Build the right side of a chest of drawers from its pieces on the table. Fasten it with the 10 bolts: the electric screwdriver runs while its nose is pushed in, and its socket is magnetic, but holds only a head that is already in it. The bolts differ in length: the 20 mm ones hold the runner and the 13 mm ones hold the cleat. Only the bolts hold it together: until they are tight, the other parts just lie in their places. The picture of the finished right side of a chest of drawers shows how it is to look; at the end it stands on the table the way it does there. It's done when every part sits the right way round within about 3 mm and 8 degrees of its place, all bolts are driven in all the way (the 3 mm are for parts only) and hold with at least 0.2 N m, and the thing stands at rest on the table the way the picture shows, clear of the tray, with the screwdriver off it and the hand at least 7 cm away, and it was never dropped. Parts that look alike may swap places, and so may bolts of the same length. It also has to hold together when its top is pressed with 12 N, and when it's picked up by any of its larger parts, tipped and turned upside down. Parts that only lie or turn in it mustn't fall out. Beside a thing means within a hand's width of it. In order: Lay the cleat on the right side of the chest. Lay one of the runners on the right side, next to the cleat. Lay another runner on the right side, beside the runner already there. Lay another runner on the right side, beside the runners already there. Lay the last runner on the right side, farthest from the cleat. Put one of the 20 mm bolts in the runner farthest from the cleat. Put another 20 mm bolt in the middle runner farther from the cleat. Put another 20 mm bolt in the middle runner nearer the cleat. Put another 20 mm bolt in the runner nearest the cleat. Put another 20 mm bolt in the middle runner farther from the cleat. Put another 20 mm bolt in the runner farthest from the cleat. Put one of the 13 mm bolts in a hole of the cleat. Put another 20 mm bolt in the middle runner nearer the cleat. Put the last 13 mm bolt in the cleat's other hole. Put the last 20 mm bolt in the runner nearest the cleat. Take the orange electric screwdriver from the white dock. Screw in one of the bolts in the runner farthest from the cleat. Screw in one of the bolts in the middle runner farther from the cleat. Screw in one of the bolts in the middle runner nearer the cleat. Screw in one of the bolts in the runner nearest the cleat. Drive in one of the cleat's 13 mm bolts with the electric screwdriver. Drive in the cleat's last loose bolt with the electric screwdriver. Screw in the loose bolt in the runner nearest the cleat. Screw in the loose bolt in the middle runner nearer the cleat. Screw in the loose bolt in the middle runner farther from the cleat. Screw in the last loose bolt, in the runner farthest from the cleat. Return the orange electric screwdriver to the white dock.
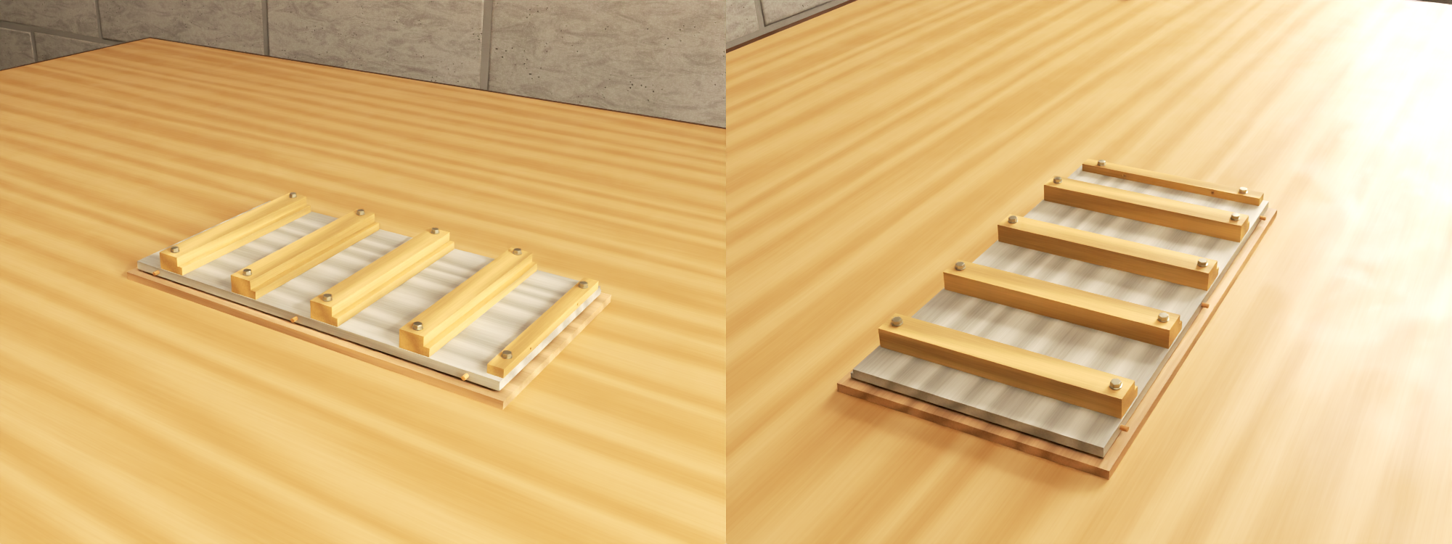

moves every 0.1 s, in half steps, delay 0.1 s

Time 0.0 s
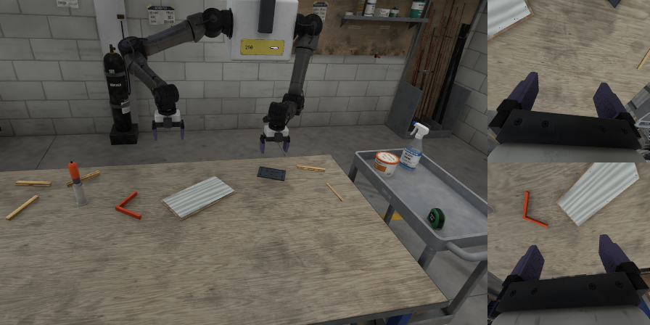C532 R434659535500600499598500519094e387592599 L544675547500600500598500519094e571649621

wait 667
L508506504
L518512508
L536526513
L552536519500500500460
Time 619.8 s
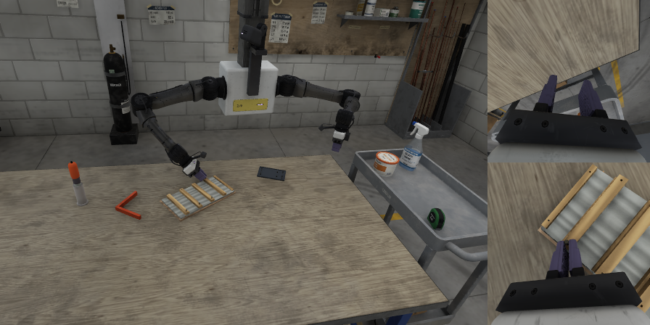C532 R465736575571571497501495400006e381666627 L637705613500600500545500589039e666663689

R500504500498500487500
R500504500500500493500
hold
R501502498501500498500
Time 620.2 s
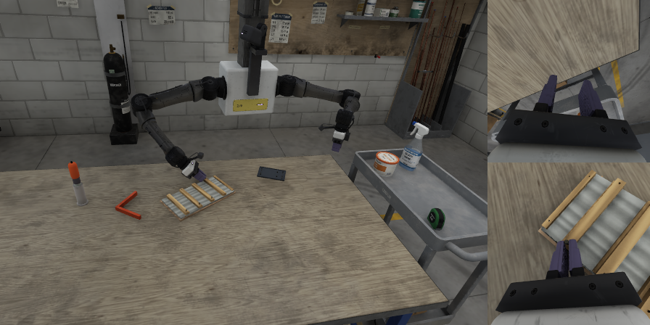C532 R465737575575566497500495400006e381666627 L637705613500600500545500589039e666663689

R500502500500500500505
R500502500
hold
hold
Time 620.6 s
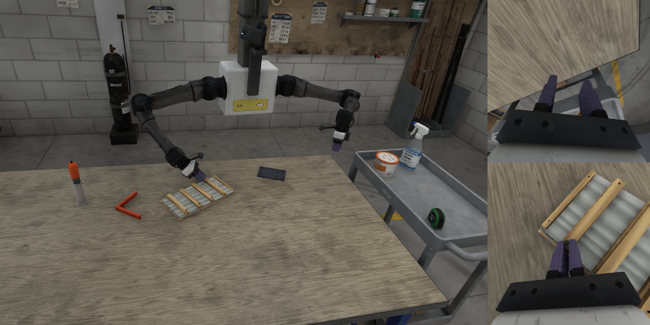C532 R465737575575566497501495400006e381667627 L637705613500600500545500589039e666663689

hold
hold
R500500500500500500503
hold
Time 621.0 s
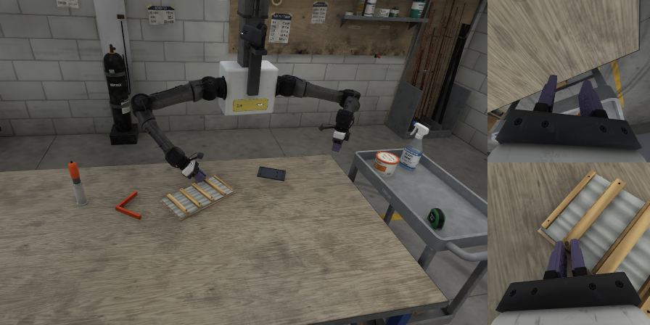C532 R465737575575566497500495400014e381667627 L637705613500600500545500589039e666663689

R502494501
R503486499
R509476501496498502500
R521468504493494508500
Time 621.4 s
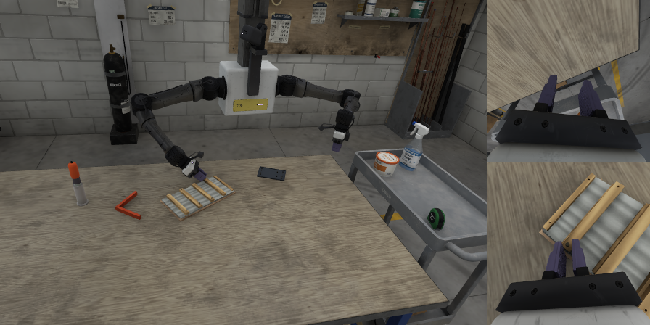C532 R466734575574567497501494400014e380666628 L637705613500600500545500589039e666663689

R541466509487486513495e509486482
R566470514480478521500
R585478518476472528500
R594490519472468530500
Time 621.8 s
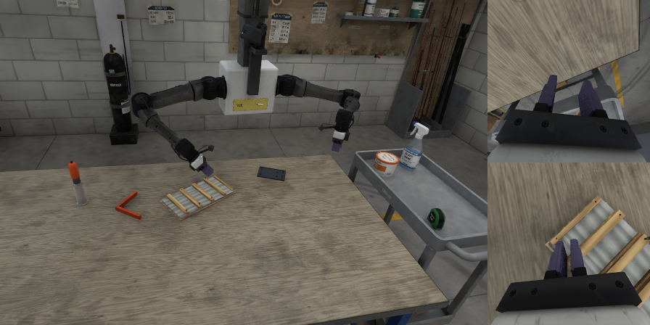C532 R478728578565576498517483403008e384664621 L637705613500600500545500589039e666662689

R595494517469468532500
R596498519470468534500
R598502520470468534500e593512409
R600502521470466534500
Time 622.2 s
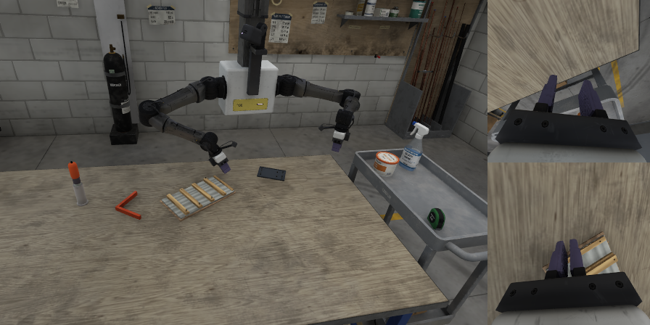C532 R499728582546589493545470416008e400667603 L637705613500600500545500589039e666663689

R599500518469466532500
R597500517469468532500
R596504519470468534500e642496432
R596502519470466534500
